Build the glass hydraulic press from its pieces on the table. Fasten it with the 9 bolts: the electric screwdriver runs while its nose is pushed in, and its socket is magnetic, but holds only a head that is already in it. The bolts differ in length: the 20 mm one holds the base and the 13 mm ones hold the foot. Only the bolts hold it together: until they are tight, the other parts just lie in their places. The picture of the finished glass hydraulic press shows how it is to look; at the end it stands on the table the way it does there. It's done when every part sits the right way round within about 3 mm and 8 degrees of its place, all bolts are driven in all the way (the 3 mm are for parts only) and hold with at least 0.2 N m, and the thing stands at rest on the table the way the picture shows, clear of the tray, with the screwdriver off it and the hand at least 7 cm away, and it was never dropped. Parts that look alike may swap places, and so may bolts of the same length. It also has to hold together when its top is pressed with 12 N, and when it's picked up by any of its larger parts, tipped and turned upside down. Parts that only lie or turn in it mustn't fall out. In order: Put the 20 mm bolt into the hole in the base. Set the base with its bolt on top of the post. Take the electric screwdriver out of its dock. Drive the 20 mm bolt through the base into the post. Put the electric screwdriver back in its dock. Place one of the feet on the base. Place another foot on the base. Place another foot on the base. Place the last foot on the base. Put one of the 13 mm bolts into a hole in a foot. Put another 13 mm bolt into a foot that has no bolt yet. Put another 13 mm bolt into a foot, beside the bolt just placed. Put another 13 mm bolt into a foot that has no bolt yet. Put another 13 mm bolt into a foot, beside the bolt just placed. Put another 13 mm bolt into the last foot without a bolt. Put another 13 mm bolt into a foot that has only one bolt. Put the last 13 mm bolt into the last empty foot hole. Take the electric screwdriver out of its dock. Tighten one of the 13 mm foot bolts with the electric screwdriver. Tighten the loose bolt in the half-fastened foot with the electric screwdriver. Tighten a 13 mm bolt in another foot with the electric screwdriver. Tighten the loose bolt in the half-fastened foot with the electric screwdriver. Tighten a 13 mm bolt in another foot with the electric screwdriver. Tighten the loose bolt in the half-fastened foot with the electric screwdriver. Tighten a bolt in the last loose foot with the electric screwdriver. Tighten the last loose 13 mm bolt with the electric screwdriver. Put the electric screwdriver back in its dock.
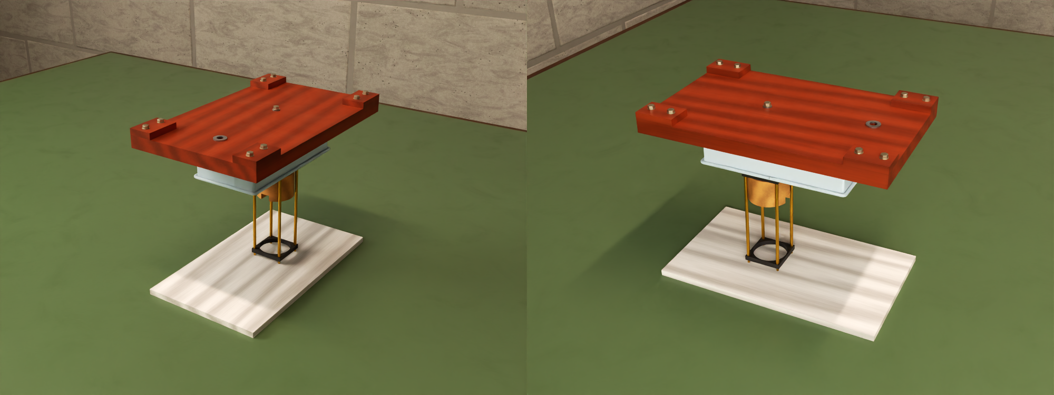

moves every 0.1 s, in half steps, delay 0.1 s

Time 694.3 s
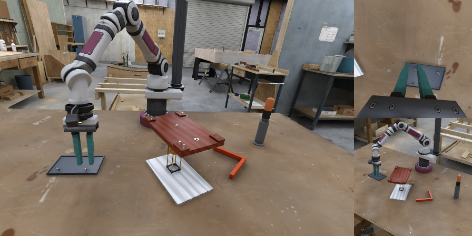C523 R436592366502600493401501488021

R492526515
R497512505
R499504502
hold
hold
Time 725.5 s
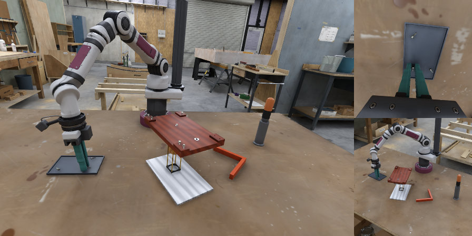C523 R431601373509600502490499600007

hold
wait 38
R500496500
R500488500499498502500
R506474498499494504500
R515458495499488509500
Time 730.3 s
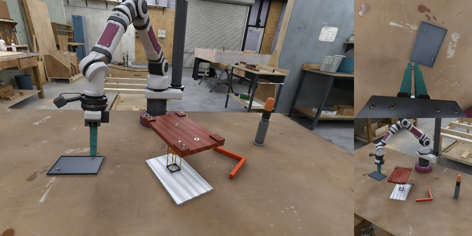C523 R442583369487599495467501595006

R575428479481474535500
R580430480479478536500
R582434481479482536500
R585436485478486536500
R586438486476488537500
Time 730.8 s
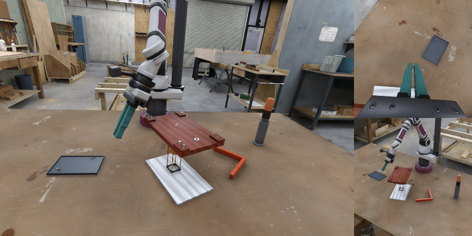C523 R463564364459587473448502585006

R588440488476488537500
R589444490475488535500
R594448492473488533500
R596454494473486533500
R602462498473482533500
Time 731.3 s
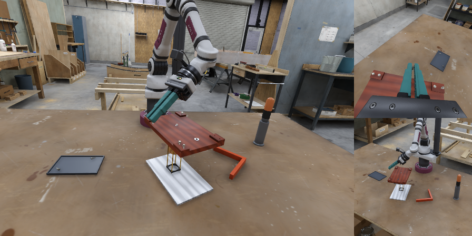C523 R487549362439561449437503578006

R603472502474478531500
R604486506475474527500
R600504507475470522500
R582522508481470518500
R559532507487476512500
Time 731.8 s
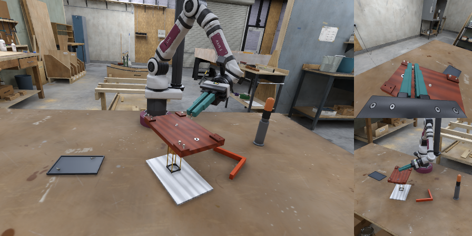C523 R513544363443531424421503561006

R533530505492486507500
R516522504497492503500
R505512503
hold
hold
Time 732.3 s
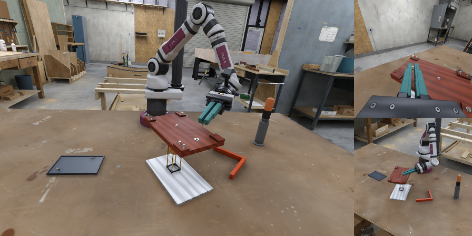C523 R520550364449524417415502553006

hold
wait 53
R501500498
R508500493
R515502489
R526502482
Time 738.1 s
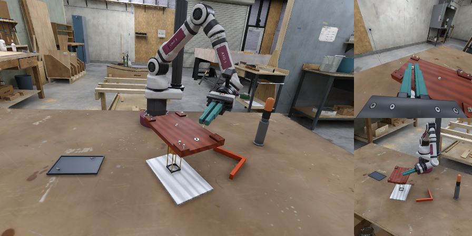C523 R521550363449525418415502553006

R533504477
R535504477
R531504478
R524506482
R517508487
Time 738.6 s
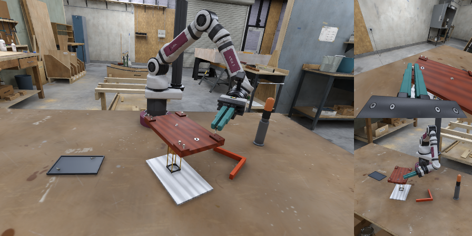C523 R529551358449525418416502554006

R512508490
R508506493
hold
R502500499
hold
hold
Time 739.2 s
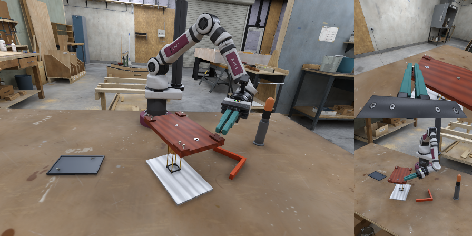C523 R531552356449524417415502553006

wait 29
R500502500
R500504500
R500504500
R500504500
R500504500
R500504500
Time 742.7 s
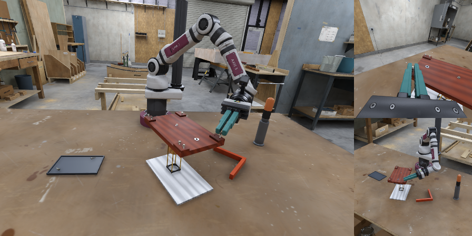C523 R531553356449524417415502553006

hold
R500502500
R500504500
hold
R500502500
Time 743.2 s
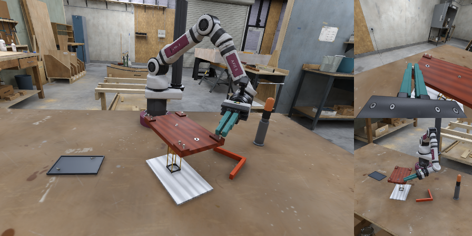C523 R531554356449524417415502553006

R500502500
R500504500
hold
R500502500
R500502500
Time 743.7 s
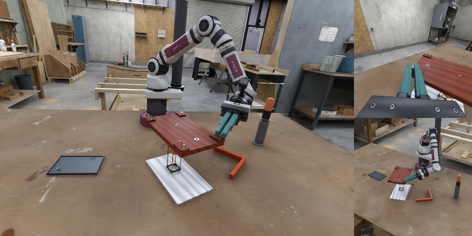C523 R531555356449524417415502553006

R500504500
hold
R500502500
R500502500
R500504500
hold
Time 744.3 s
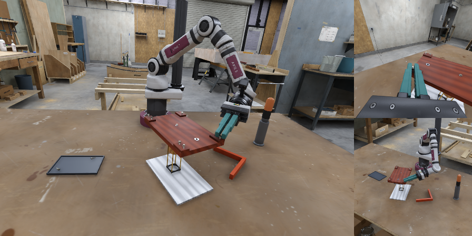C523 R531555356449524417415502553006

hold
hold
hold
hold
hold
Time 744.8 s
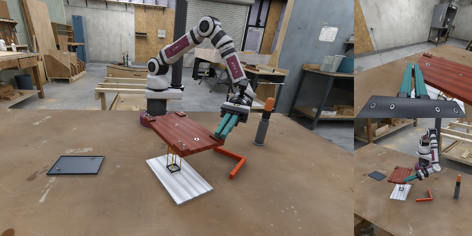C523 R531555356449524418415502553006

hold
hold
R502502499500500500514
R502502499500500500504
hold
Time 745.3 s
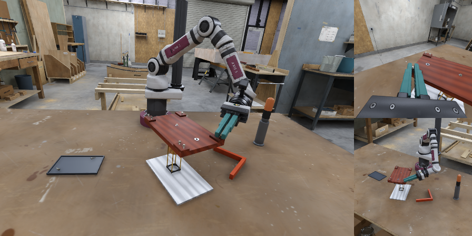C523 R531555356449524418415502553006

hold
hold
hold
hold
hold
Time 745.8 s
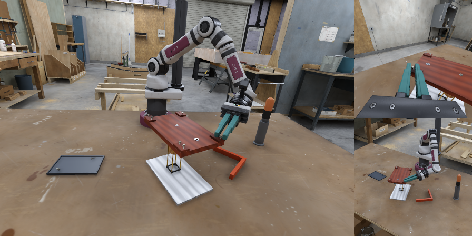C523 R531556356449524418415502553010

hold
hold
hold
hold
hold
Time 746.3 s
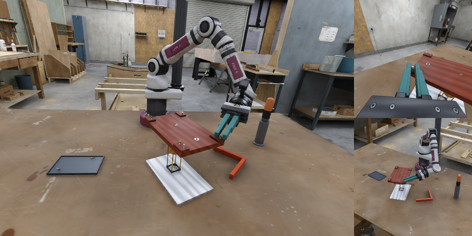C523 R531556356449524418415502553010

hold
hold
hold
hold
hold
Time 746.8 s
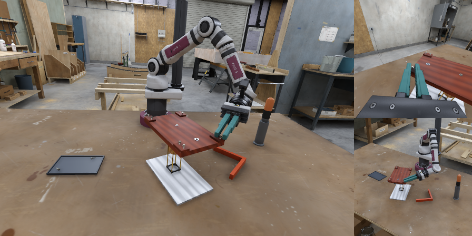C523 R531556356449524418415502553010

hold
hold
hold
hold
hold
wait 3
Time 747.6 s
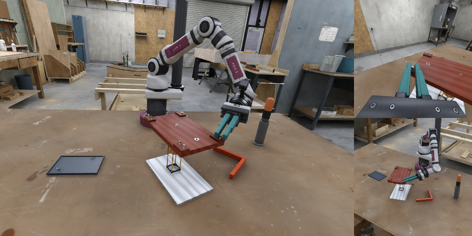C523 R531556356449524418415502553010

hold
hold
hold
hold
hold
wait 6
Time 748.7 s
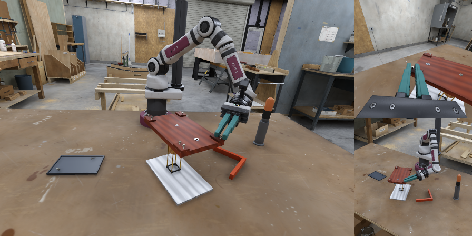C523 R531556356449524418415502553010

hold
hold
hold
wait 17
R498496501
R498492501
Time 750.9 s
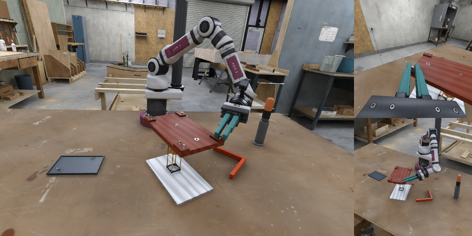C523 R531556356449524418415502553010

R489482497503504497500
R475474495505508496500
R452472494508514493500
R429478494514520490500
R409488496516528485500
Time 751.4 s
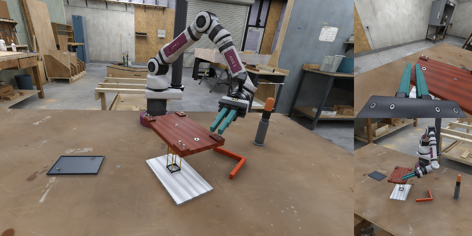C523 R526551355445529421418502558010

R398496502518534482500
R392504508517540480500
R393510512517542480500
R394516516516544478500
R393518518516548476500
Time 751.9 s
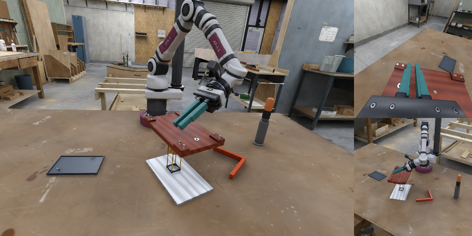C523 R500551356432549446440504580010

R395524517513550475500
R397528519511550474500
R400532520508550472500
R403536519506550471500
R406538520503550470500
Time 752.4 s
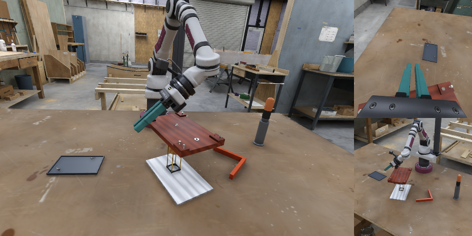C523 R472557361431570484480503598010

R406540522501548468500
R410542521498546467500
R413544516496546468500
R412546514492544467500
R414550514488540468500
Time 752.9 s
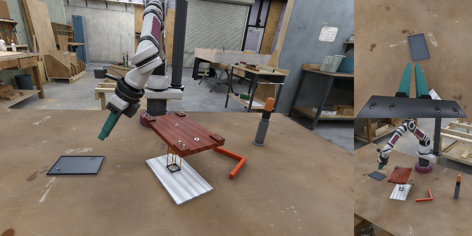C523 R448568366454588510524501597010

R416552513486536467500
R418554512484534467500
R417554509482532468500
R418554506481528470500
R426558504479522473500
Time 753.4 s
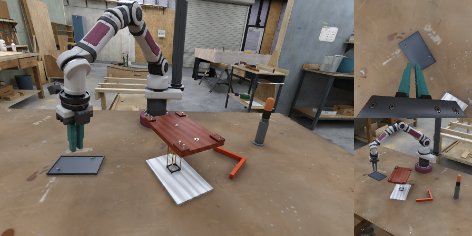C523 R426582369487599509555500583010

R438558502480518477500
R454552501485512484500
R471542502489506491500
R487530500
R496516499498502501500
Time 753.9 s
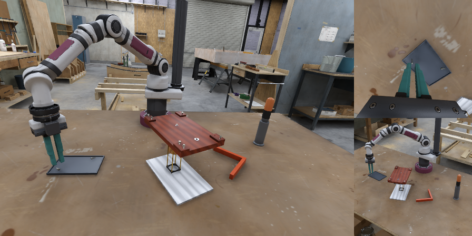C523 R412596370507600496567499574010

hold
hold
hold
hold
hold
R500502500
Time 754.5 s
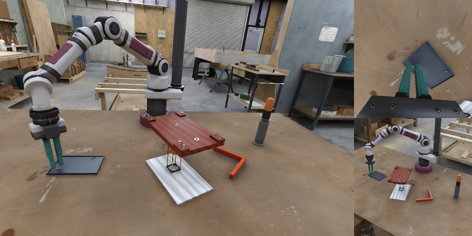C523 R411598370506600495568500574010

hold
hold
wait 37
R502504499
R502508499
R502510499
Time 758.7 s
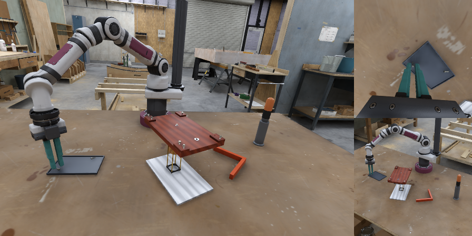C523 R411599369506600495568500574010

R500512500
R500512500
R500510500
R500510500
hold
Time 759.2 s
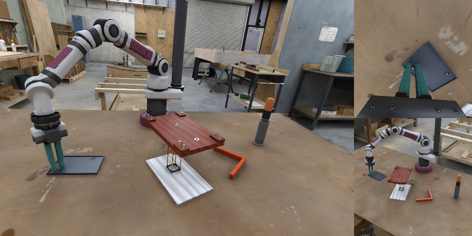C523 R411601369506600495568500574010

R500500500
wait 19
R500500500500500500490
hold
hold
hold
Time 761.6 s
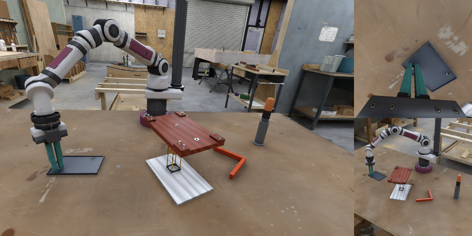C523 R411601369506600495568500574006

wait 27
R501496502
R501492504
R503490510500504500500
R504492513500506500500
R506496519500506500500
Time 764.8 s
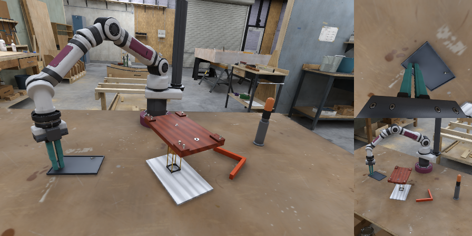C523 R412600370506600494568500573006

R507498517502506499500
R505500511
R502502506500502500500
hold
hold
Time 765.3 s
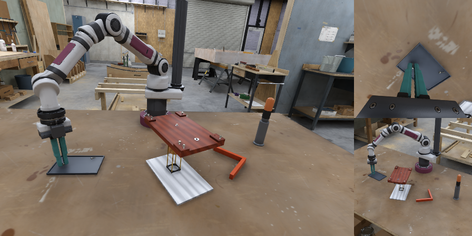C523 R413599374506600494571500570006

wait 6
R500502500
R500504500
R498508501
R498510501
R500510500
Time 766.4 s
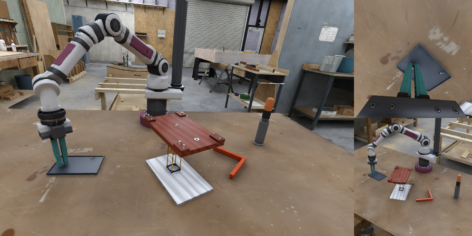C523 R413600374506600494571500570006

R500508500
R500500500
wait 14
R500500500500500500514
R500500500500500500504
hold
hold
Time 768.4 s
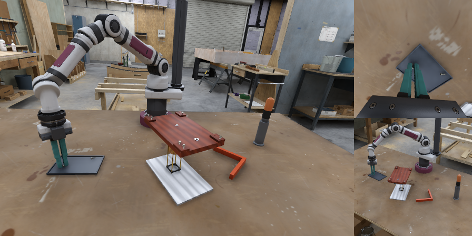C523 R413601374506600494571500570010

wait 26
R500496500
R500492500500504500500
R500486500500510500500
R500482500500518500500
R502484499499532498500
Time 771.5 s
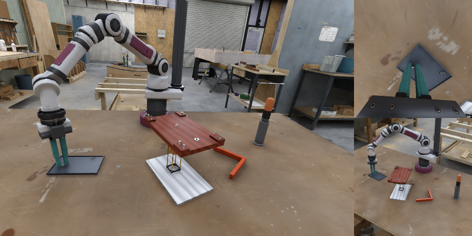C523 R413600374505600494574500568010

R501488498499546498500
R501494498500556500500
R501496498502558499500
R501498498502560499500
R501498498500560500500
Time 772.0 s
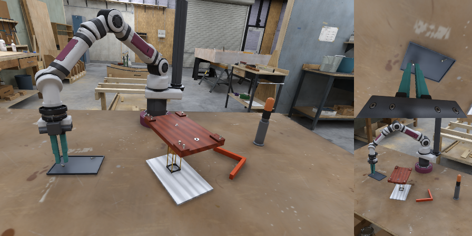C523 R413597374503600492595500532010

R501498498500560500500
R499498498500562500500
R499498498500562500500
R500498500500560500500
R500498500500560500500
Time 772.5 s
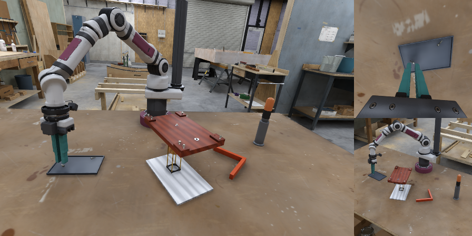C523 R413596373498600492597500477010

R501498498500560500500
R501498498500562500500
R500498500500562500500
R500498500500560500500
R501498498500560500500
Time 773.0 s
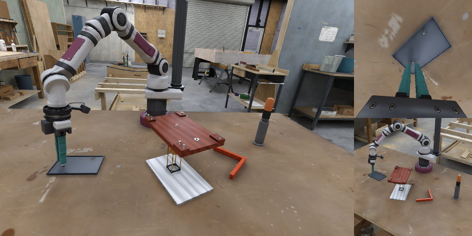C523 R413596373494600494571500429010

R502498499500560500500
R502498499500562500500
R500498500500562500500
R500500500500560500500
R502500499500560500500
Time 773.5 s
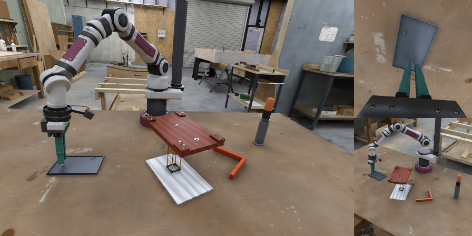C523 R414595373492600498523500403010

R502500499500560500500
R502498499498560501500
R502498501498560501500
R502500499500558500500
R502504499500554500500
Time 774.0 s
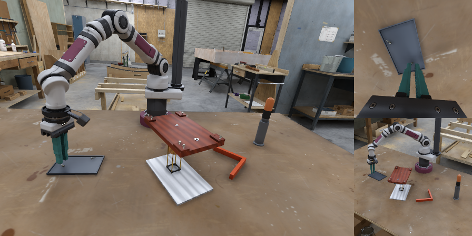C523 R414595373492600503469500405010

R502510501500542500500
R500514500500530500500
R500512500500516500500
R500510500500506500500
hold
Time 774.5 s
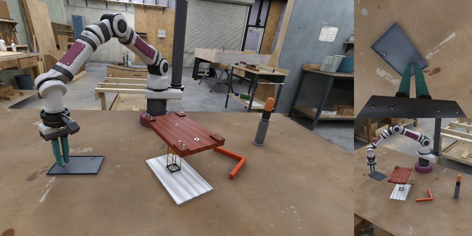C523 R414597373493600506439500421010

hold
hold
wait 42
R500502500
R500506500
R500508500
